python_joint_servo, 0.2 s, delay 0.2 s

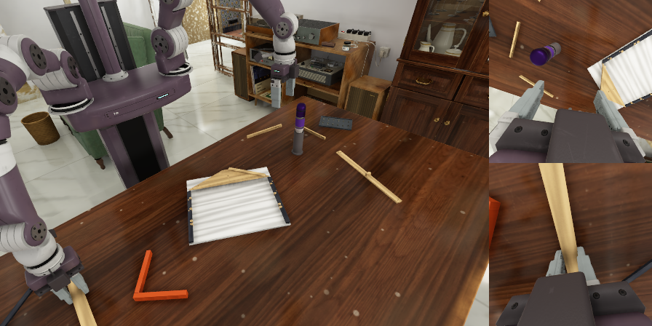R joints 31 63 19 75 7 19 -38, 457 -415 790, 8 0 -100, -1 -100 0, 26. L joints 25 23 26 85 0 45 -12, 448 368 1027, 1 0 -100, 24 -97 0, 94. Torso joints 771. Base. Camera 987 -287 1423, -59 50 -63, 68 73 -5
right.servo_j([0.541, 1.106, 0.338, 1.304, 0.123, 0.326, -0.655])
right.gripper.move(0.026)
left.servo_j([0.437, 0.407, 0.454, 1.488, -0.004, 0.789, -0.202])
left.gripper.move(0.094)
torso.move(0.771)
base.move(0.000, 0.000, 0.000)

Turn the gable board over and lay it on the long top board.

right.servo_j([0.430, 0.948, 0.343, 1.407, 0.075, 0.389, -0.851])
right.gripper.move(0.000)
left.servo_j([0.437, 0.407, 0.453, 1.488, -0.005, 0.790, -0.201])
